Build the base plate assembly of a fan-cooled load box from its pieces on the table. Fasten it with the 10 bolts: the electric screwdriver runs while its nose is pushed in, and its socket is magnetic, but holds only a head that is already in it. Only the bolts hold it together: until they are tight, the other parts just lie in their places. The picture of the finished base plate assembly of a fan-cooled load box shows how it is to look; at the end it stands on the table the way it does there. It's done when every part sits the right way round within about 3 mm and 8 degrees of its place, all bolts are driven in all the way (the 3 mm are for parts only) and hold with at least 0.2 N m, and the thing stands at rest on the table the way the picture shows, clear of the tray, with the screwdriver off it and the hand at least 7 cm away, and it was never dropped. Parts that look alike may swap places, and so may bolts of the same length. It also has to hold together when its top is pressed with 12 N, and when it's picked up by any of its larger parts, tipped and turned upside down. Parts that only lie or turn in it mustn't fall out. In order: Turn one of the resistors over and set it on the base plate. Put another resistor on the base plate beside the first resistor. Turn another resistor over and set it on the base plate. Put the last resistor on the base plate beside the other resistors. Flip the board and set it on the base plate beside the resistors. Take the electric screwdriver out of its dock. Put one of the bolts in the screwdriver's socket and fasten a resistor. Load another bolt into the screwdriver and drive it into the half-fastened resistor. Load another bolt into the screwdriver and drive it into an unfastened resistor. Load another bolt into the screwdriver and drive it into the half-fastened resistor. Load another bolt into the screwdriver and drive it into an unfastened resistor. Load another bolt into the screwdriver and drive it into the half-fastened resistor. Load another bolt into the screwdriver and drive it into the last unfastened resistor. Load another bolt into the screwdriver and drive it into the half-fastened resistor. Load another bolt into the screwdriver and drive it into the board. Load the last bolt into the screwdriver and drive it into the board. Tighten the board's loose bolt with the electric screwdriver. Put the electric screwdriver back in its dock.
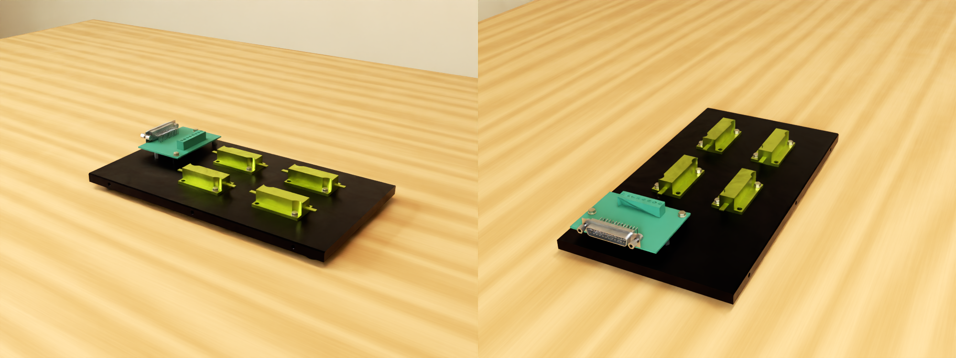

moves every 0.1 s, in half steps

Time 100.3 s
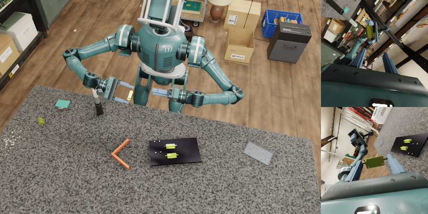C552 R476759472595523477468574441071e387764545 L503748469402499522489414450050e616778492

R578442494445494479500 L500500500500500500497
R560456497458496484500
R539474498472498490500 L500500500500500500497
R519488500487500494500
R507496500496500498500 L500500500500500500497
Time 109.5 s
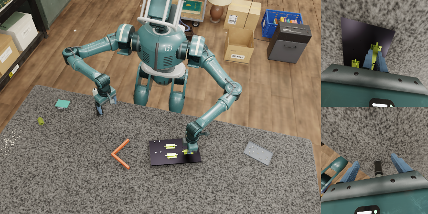C552 R440800483500600500432500427092e389754538 L554827430499600500511500401013e608759481

L497514499501500497500
L497522499
L497526499
L499522498
L499514498
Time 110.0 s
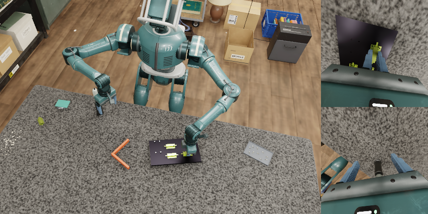C552 R440800483500600500432500427092e389754538 L554832430501600500511500401013e606761480

hold
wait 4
L500500500
L500502500
L501504502
L501506502
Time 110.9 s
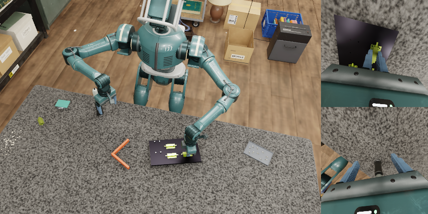C552 R440800483500600500432500427092e389754538 L554833430501600500511500401013e606762480

hold
L500504500
L500504500
L499504498
L499504498
L500500500
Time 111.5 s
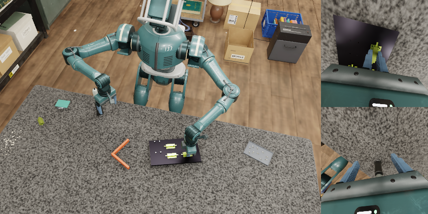C552 R440800483500600500432500427092e389754538 L554834430501600500511500401013e606762480

hold
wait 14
L499502498
L499506498
L501508497
hold
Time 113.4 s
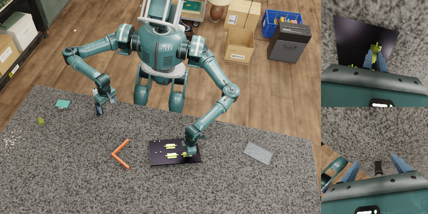C552 R440800483500600500432500427092e389753538 L554834430501600500511500401013e606762480

L503508498
L504506499
hold
L502506499
L499506498
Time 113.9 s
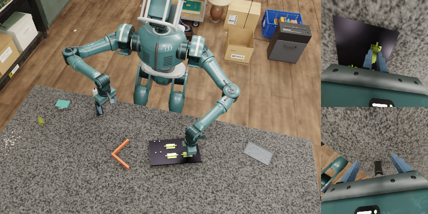C552 R440800483500600500432500427092e389754538 L554834430500600500510500401013e606762481

hold
hold
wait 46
L501506497499500498515
hold
hold
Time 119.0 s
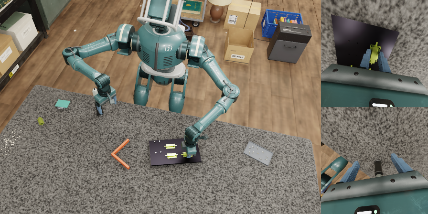C552 R440800483500600500432500427092e389754538 L554835429501600500511500401028e605762480

hold
R500494500500500500497 L501498502
R500478500 L498486501
R501456502500500500497 L497466499
R503426501500500500497 L500438500
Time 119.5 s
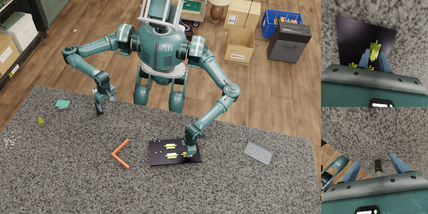C552 R440795483500600500432500427088e389752537 L554831430501600500510500401028e606761480

R502402499500500500497 L503426501
R499394503500500500497e508442495 L502436499
R491402504500500500497e504426507 L502458499
R469422501500502500497e499438517 L500480500
R446446495500506500497e493456529
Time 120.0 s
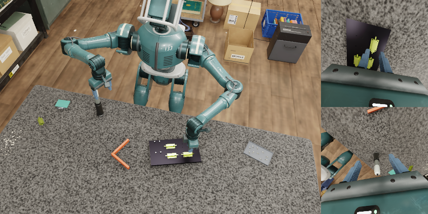C552 R436769484501600500431500428079e390737538 L554817429501600500511499401028e608755481

R421474490500510500497
R405490486500510500497e485498536 L500500500
R397502489501510502497
R394504488500512500497
R396504487500512500497
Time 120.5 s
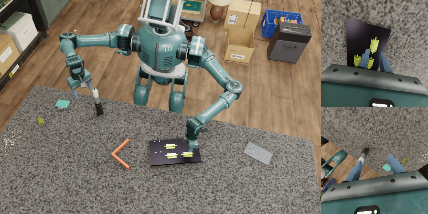C552 R410767480501600500424501435071e387736547 L554817429501600500511500401028e608756481

R395504490501512502497
R397502489499510503497
R397500489498510501497
R395498490498512501497
R397502493501512502497e503492493
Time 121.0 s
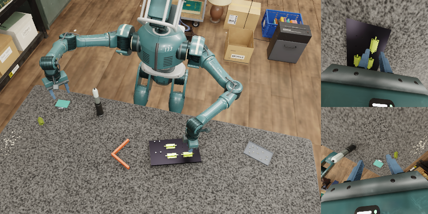C552 R382767478502600500417501444064e386738549 L554817429501600500511500401028e608756481

R409516493501508502497
R428538492499506503497
R460570493498504501497
R486590493498502501497
R498602497498500501497
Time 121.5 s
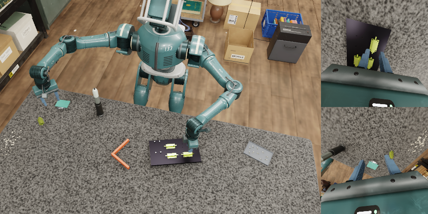C552 R369783476501600500415501447056e385741548 L554818429501600500511500401028e607755481

R499604498500500500497
R497606502500500500497
R498604501500500500497
R498604501498500501497
R500596500498500501497
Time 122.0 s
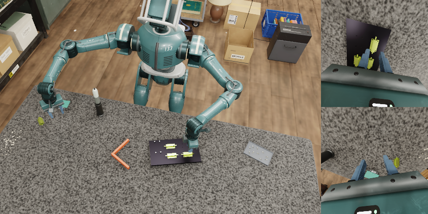C552 R369811477501600500415501447049e384751550 L554817429501600500511500401028e607755481

R501572502500500500497
R502544499500500500497
R502520499500500500497
R500506500500500500497
R500500500500500500497
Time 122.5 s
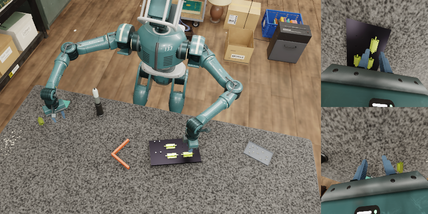C552 R369820477501600500415501447043e384755549 L554818429501600500511500401028e607755481

R500500500500500500497
R500500500500500500497
R500500500500500500497 B500497500
R500500500500500500497 B500492500
R500500500500500500497 B500485500
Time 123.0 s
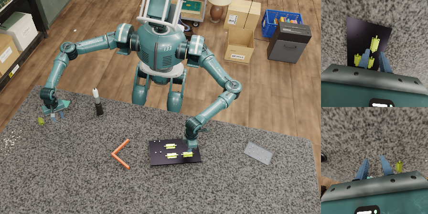C552 R367820477501600500415501447034e383755550 L552818430501600500511500401028e606755481

R500500500500500500497 B500479500
B500474500
B500470499
B500467499
B500465500
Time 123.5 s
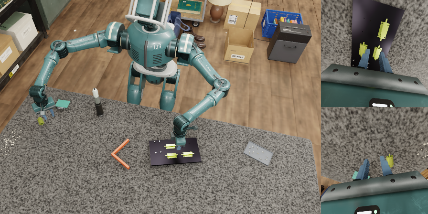C552 R352820481501600500415501447032e369755553 L537818433501600500510500401028e592755484

B500465500
B499467500
B499471500
B500475500
B500480499
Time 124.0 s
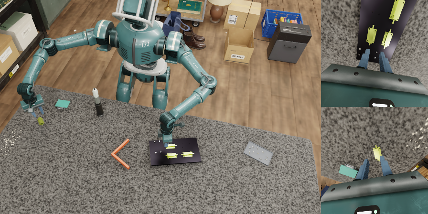C552 R336820485501600500415501447032e353755557 L521817437501600500510500401028e576755488

B500486499
B500492500
hold
hold
hold
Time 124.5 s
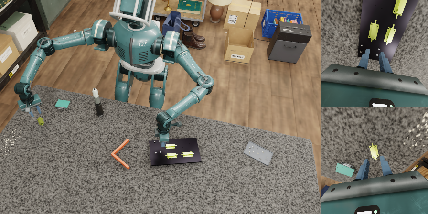C552 R333820486501600500415501447032e349755558 L518818438501600500510500401028e572755489

hold
hold
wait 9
R500506500
R501522502
R502536503
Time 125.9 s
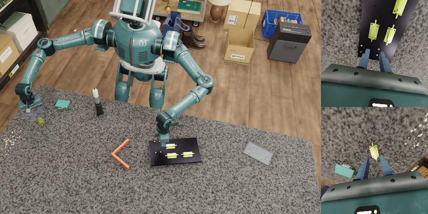C552 R333823486501600500415501447032e349755558 L518818438501600500510500401028e572755489

R502542503
R501536502
R500518500
hold
hold
hold
R500500500
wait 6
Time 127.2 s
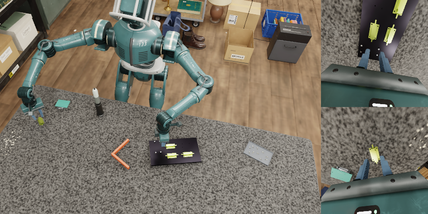C552 R333829486501600500415501447032e349758558 L518818438501600500510500401028e572755489

R500506500
R498516501
R498528501
R498538501
R500540500
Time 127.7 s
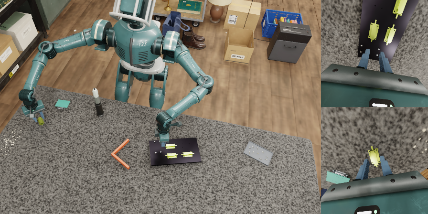C552 R333835486501600500415501447032e350760557 L518818438501600500510500401028e572755489

R501530497
R502516496
R502504499
hold
hold
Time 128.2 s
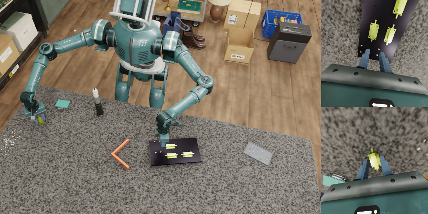C552 R333838486501600500415501447032e350762556 L518817438501600500510500401028e572755489

R500500500500500500468
hold
hold
hold
hold
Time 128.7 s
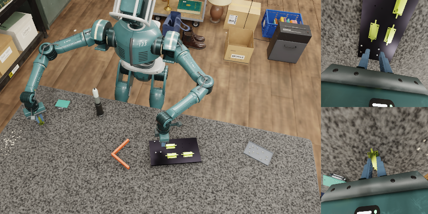C552 R333838486501600500415501447013e350762556 L518818438501600500510500401028e572755489

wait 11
R500498500
R498484501
R497462499
R497434499
R497412499
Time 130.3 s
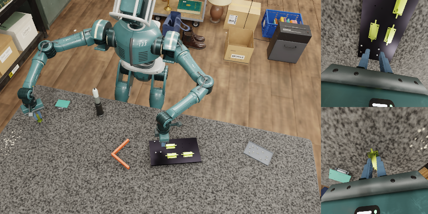C552 R333828486501600500415500447013e349759557 L518818438501600500510500401028e572755489

R500400500
R503400501
R511404498
R522414497
R551440493
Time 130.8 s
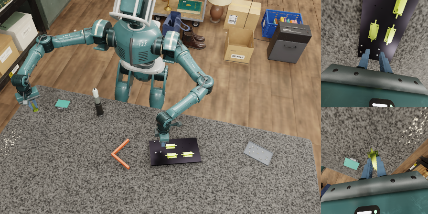C552 R336803486501600500415500447013e348751560 L518818438501600500510500401028e572755489

R575466491e501482497
R593486489
R601496486
R604502487
R601498486
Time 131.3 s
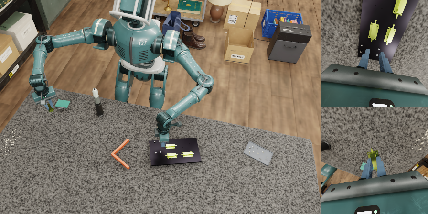C552 R362800482500600500415500447013e349749557 L518818438501600500510500401028e571755489

R601494486
R603492485e517492460
R604492484 Le500508500
R606492483e526492449
R603494485
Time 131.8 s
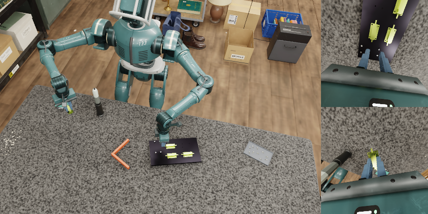C552 R387799479500600500415500447013e354748545 L518818438501600500510500401028e572755489

R601494486
R599500487
R600498485
R603496485e549490444
R605496488
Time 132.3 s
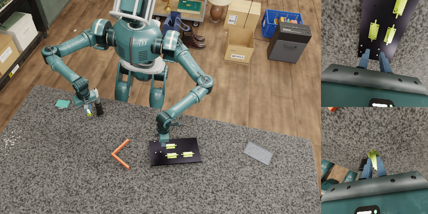C552 R417798474500600500415500447013e365747530 L518818438501600500510500401028e572755489

R602494488
R597492487
R573496490
R546500494
R521502498
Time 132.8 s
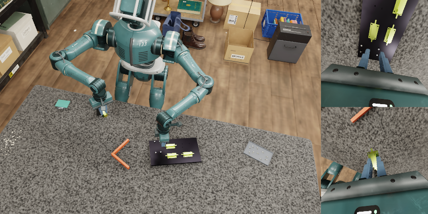C552 R437797472500600500415500447013e378745519 L518818438501600500510500401028e572756489

R507502500
hold
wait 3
B500503500
B500506500
B500509500
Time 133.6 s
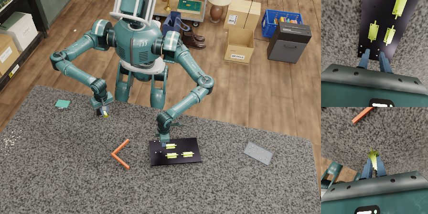C552 R437797472501600500415501447013e380746518 L519817438501600500510500401028e573756489

B500511500
B500514500
B500517500
B500519500
B500522500
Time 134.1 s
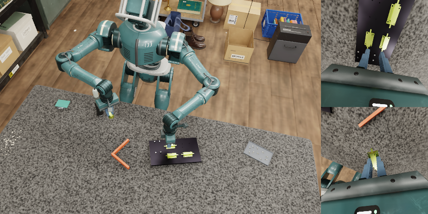C552 R446797470500600500415500447013e388746517 L527818436501600500510500401028e581756487

B500524500
B500527500
B500529500
B500531500
B500532500
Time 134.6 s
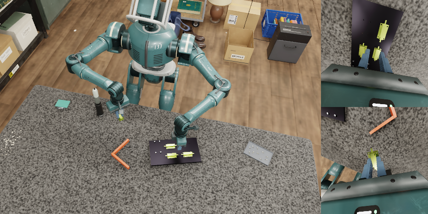C552 R460797466500600500415501447013e402746513 L541817432501600500510500401028e595756484

B500534500
B500536500
B500537500
B500538499
B500539499
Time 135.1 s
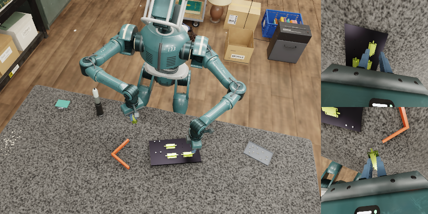C552 R477797462500600500415500447013e421746509 L558818428501600500510500401028e614756479

B500539500
B500540500
B500540500
B500540500
B500540500
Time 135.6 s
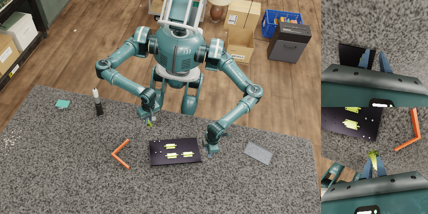C552 R500797457500600500415500447013e442746504 L581818423501600500510500401028e635756474

B500540500
B500539500
B500538500
B500537500
B500536500
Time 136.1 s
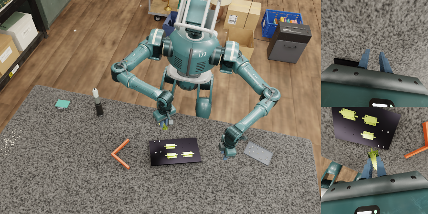C552 R520797452500600500415500447013e462746499 L601818418501600500510500401028e655756469

B500534500
B500533500
B500531500
B500529500
B500527500
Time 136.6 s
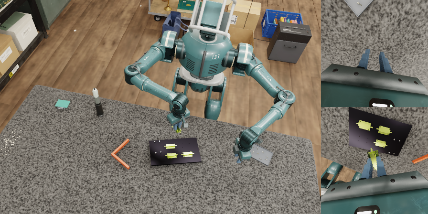C552 R537797448500600500415500447013e479746495 L618818414501600500510500401028e672756465

B500525500
B500522500
B500520500
B500517499
B500515499
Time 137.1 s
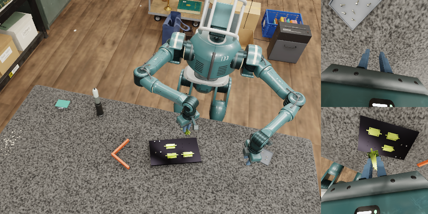C552 R548797445500600500415500447013e490746492 L629818411501600500510500401028e683756462

B500512500
B500509501
B500506500
hold
hold
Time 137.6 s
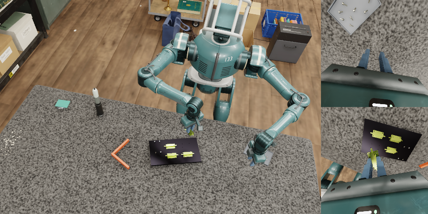C552 R553797444500600500415500447013e495746491 L633818410501600500510500401028e687756461

hold
hold
hold
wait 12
R500504500500494500500
R500516500500480500500
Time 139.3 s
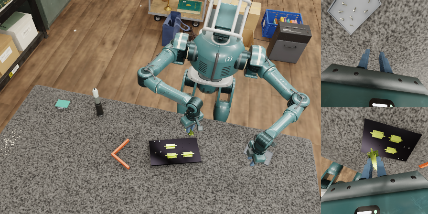C552 R552797444500600500416500446013e494746491 L633818410501600500510500401028e687756461

R499530503500460500500
R499544503500436500500
R498556501500418500500
R499566498500408500500
R499570498500410500500
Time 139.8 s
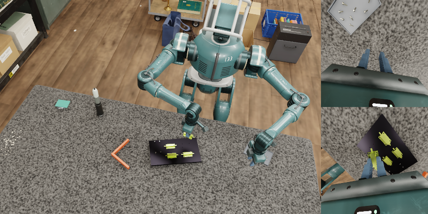C552 R552810444500600501463501407013e494752491 L633818410501600500510500401028e687756461

R500570500499420498500
R499564503499438498500
R499550503500464500500
R500532500498484501500
R502514499
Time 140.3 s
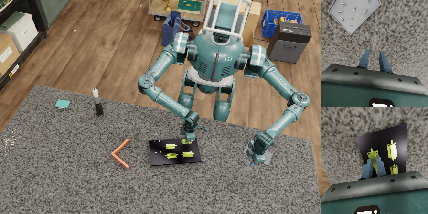C552 R552825444500600500509500400013e495760492 L633818410501600500510500401028e687756461

hold
hold
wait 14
R500502500
R499508498502498499500
R497516499
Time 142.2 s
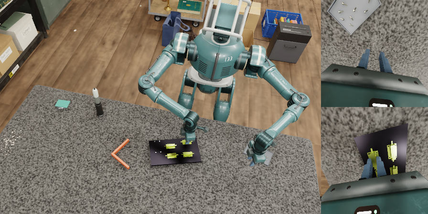C552 R552826444500600500510500400013e495760492 L633818410501600500510500401028e687756461

R496524501501500497500
R493528500501500497500
R494524499
R497516499
R499506498
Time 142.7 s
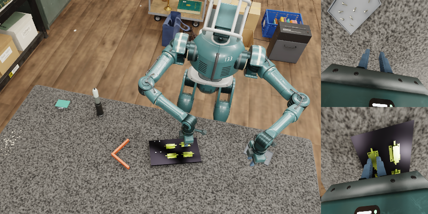C552 R551832444502600501510501401013e495763492 L633818410501600500510500401028e687756461

hold
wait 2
R500500500
R500502500
R503506501
R502506499
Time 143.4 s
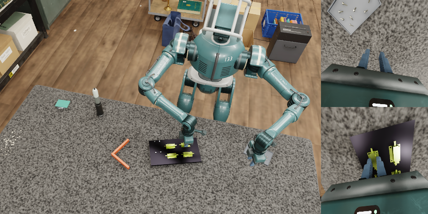C552 R551833444502600501510501401013e495764492 L633818410501600500510500401028e687756461

R500504500
R500504500
R500504500
R500500500
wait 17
R503504501
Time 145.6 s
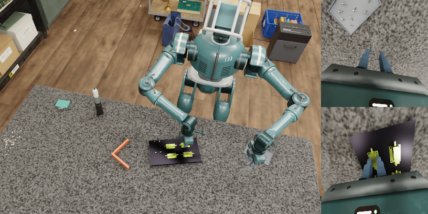C552 R551833444502600501510501401013e495764492 L633818410501600500510500401028e687756461

R506506501
R506506501
R507508503
R507506503
hold
R503504501
R501504502
hold
R498504501
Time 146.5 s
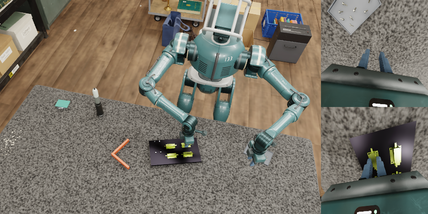C552 R552834444501600501510501401013e495764492 L633817410501600500510500401028e687756461

hold
hold
hold
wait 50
R500504500500500500515
hold
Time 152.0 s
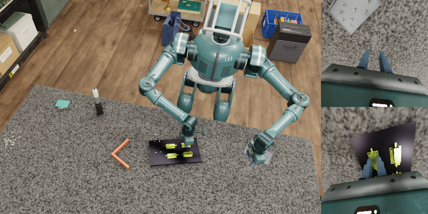C552 R552834444501600501510501401019e495764492 L633817410501600500510500401028e687756461

hold
hold
R501494502
R500484500
R500468500
